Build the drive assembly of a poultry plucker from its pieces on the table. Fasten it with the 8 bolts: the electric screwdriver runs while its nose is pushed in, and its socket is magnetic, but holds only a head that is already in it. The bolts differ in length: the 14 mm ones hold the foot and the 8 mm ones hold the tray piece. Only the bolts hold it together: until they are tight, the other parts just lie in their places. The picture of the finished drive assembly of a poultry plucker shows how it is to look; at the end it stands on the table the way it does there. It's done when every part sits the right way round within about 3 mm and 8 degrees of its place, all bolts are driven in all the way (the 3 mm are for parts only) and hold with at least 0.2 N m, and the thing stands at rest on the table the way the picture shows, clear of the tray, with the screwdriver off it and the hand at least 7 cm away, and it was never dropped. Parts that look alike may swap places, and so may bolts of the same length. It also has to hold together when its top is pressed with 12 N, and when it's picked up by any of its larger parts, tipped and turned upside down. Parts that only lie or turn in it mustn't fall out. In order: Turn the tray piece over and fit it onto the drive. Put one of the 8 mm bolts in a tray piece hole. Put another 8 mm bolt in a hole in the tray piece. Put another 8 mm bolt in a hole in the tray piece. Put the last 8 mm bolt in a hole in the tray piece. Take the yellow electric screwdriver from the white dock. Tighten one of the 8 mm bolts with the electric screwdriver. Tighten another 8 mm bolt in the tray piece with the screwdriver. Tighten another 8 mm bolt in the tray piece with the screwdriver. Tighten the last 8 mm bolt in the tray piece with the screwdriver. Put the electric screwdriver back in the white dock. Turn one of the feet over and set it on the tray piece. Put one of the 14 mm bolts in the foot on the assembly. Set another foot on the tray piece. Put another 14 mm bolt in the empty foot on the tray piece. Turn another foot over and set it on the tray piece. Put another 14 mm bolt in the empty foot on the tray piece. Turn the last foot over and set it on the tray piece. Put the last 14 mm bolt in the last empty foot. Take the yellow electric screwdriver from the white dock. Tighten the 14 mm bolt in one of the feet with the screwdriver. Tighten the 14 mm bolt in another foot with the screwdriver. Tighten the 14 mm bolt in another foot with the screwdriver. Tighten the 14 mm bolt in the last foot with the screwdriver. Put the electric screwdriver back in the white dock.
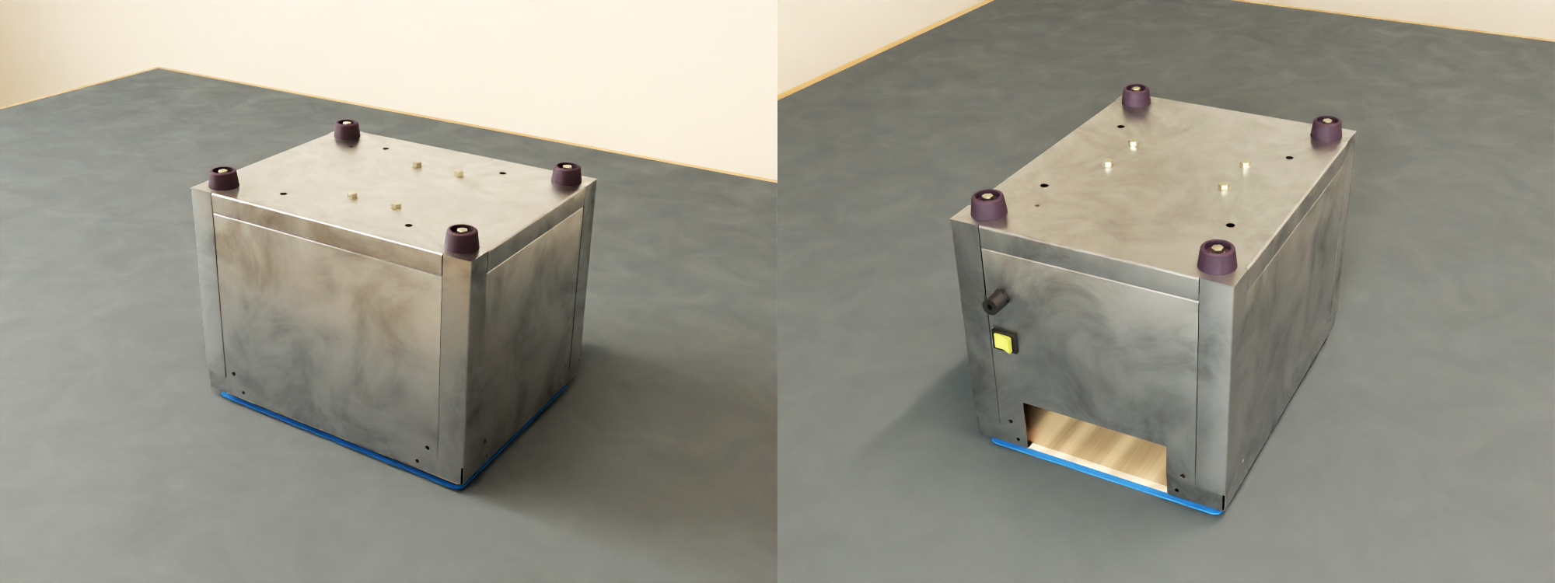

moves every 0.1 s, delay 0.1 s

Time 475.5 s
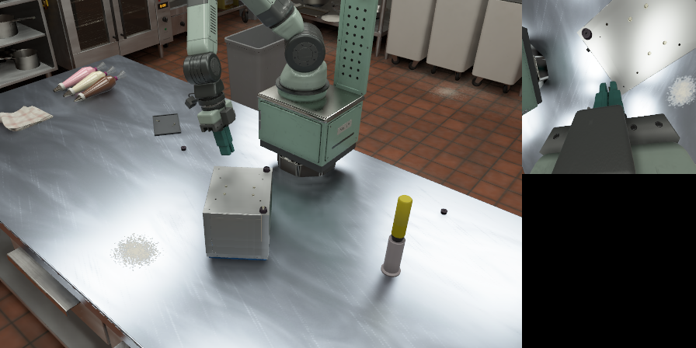C534 R481674528524596488453500412006e470558592

R538506479499496500500
R526516486499497499500
R511521494
R502518499
R500510500
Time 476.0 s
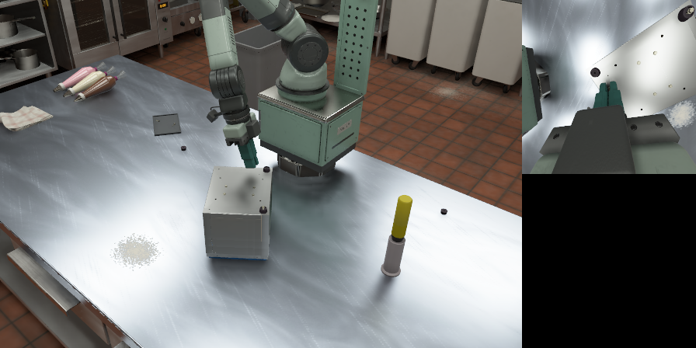C534 R495680521525596489458500409006e473558578

R501505499
R500503499
R500502500
R500501500500500500514
R500501500500500500507
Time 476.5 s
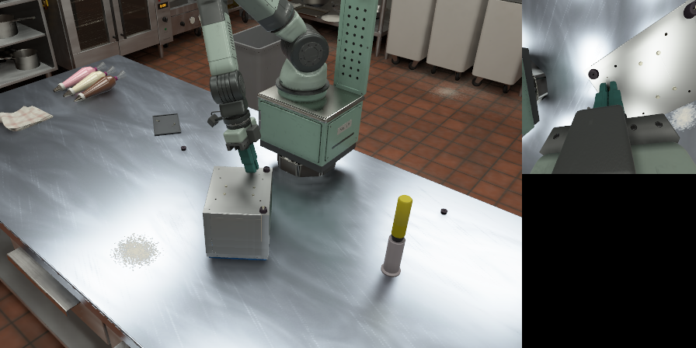C534 R495682521525596488458500409006e472560576

hold
hold
hold
hold
hold
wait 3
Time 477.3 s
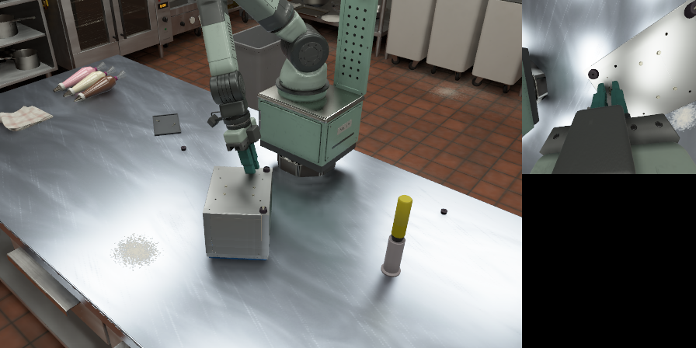C534 R495682521525596488458500409013e472560575

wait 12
R500499500499500498500
R501497500496500491500
R500496500492500482500
R499496500488500474500
R499496500485500469500e443583569
R498497501484500467500
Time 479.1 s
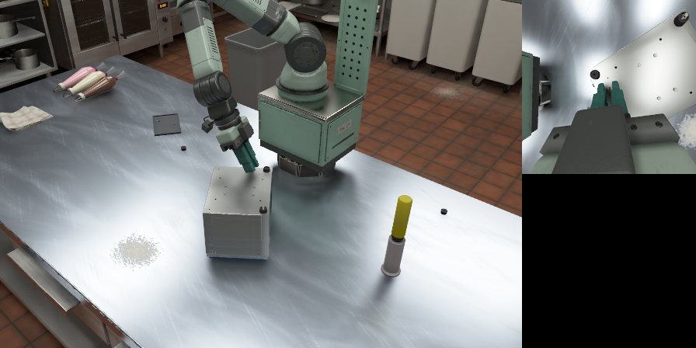C534 R495681521552583477458501409013e450583598

R497497501484500466500
R497498501484500466500
R498499501485500469500
R499500501488500476500
R499501501492500483500
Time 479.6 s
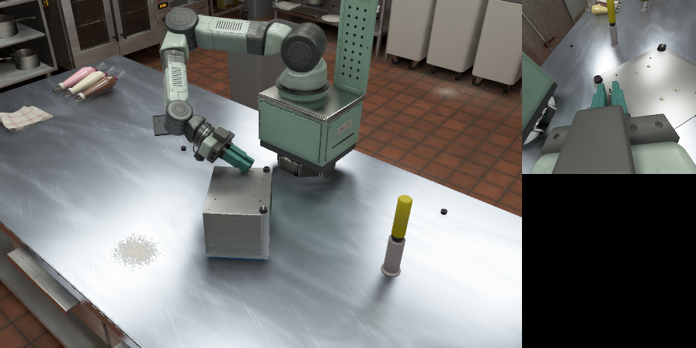C534 R493679521587531460458500409013e442631620

R499501501497500492500
R500502500
hold
hold
hold
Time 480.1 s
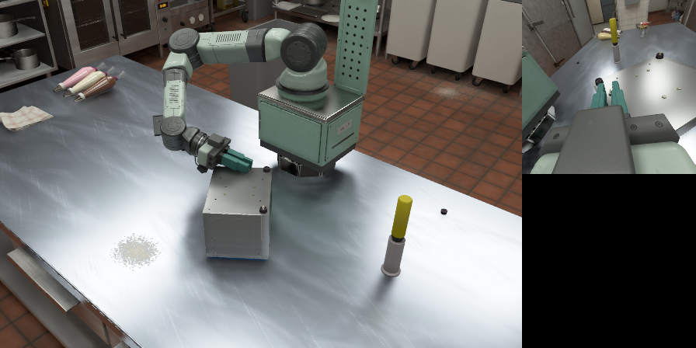C534 R493680522589520459459500409013e443636620

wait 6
R500501500
hold
hold
hold
hold
hold
R500500500500500499487
hold
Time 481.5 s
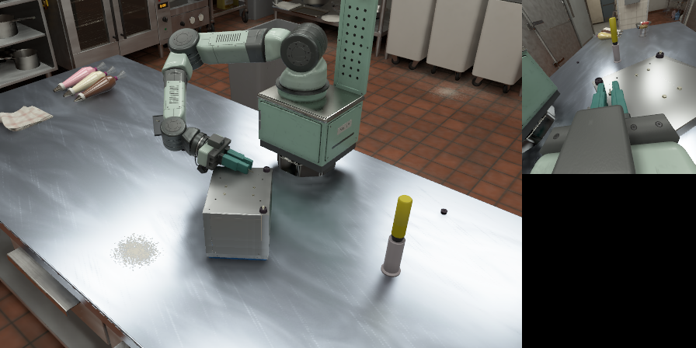C534 R493680522589520459459500409013e443636620

hold
hold
hold
hold
hold
hold
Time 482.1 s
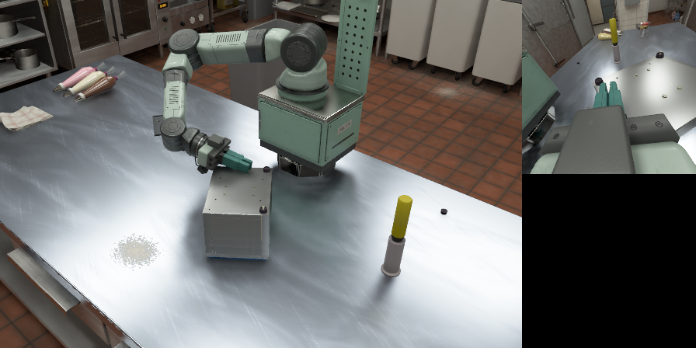C534 R493680522589519459459501409006e443637620

hold
hold
R500498500500500502500
R501492500501499504500
R502485500504500509500
R505481500508500517500
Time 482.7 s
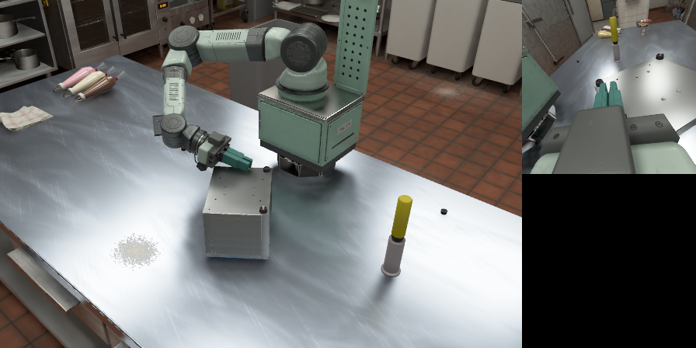C534 R494677522588526460459500409006e442630620

R508484500511500524500
R512489499514500529500
R513494499515500531500
R513497500515500531500
R513499501514500531500
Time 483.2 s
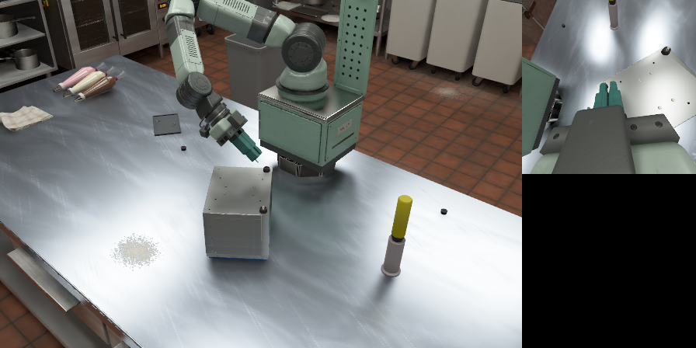C534 R499672521565570471459500409006e447592609

R513501500514499531500
R511501500514499529500
R511501500513500527500
R509502500511501524500
R509503500509500521500
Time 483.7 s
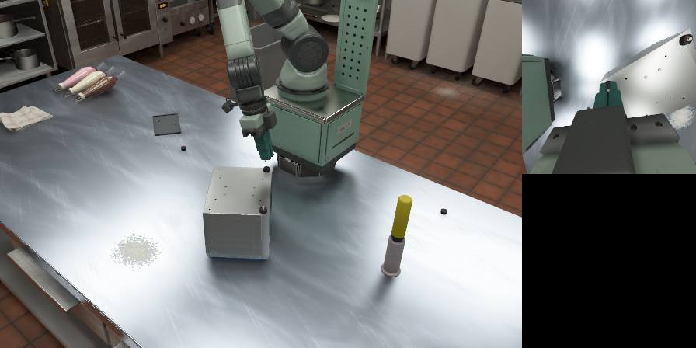C534 R506672522520598492459501409006e480553578

R507503500508500517500
R506505500505500511500
R504506500503500507500
hold
hold
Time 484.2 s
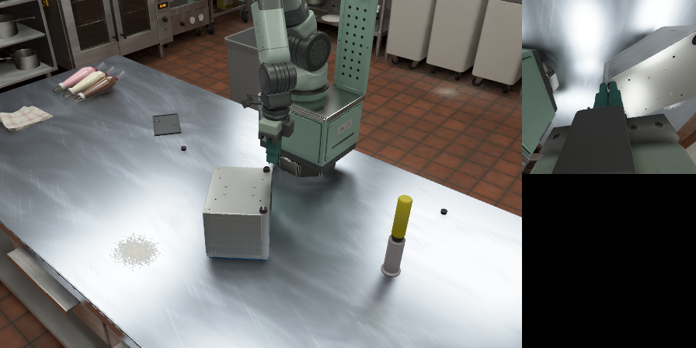C534 R509675522496600502459500409006e500547563

hold
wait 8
R498502500
R495506501
R495507502
R498506502
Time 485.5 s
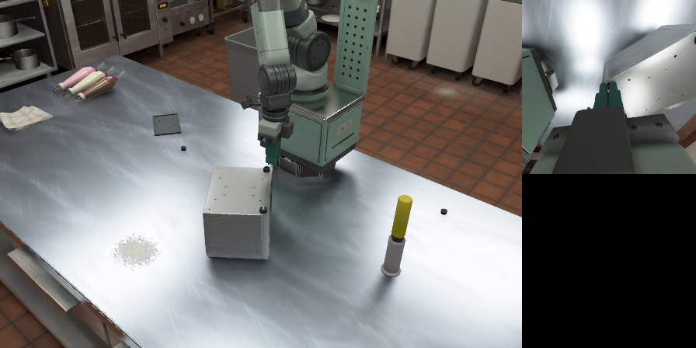C534 R508676522497600502459500409006e500548562

R500505500
R500504499
hold
hold
hold
